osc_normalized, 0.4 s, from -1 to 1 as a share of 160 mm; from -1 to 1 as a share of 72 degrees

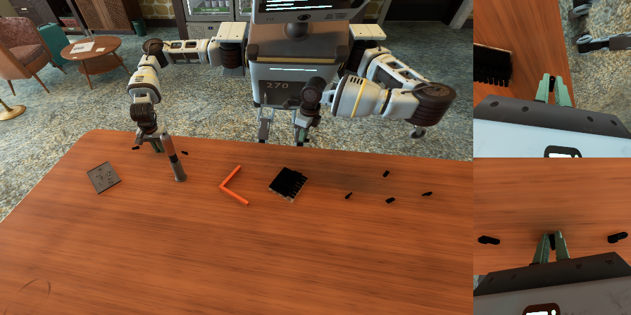R 375 -550 12, 0 1 -100, 19 -98 -1, 13. L 311 69 100, 0 0 -100, -88 47 0, 12. Base. Camera 994 -50 717, -65 -15 -74, -17 98 -5

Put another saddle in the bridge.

[0.001, -0.001, 0.044, 0.000, 0.000, 0.000, 0.83, 0.000, 0.000, 0.000, 0.000, 0.000, 0.000, 0.83, 0.000, 0.000, 0.000]
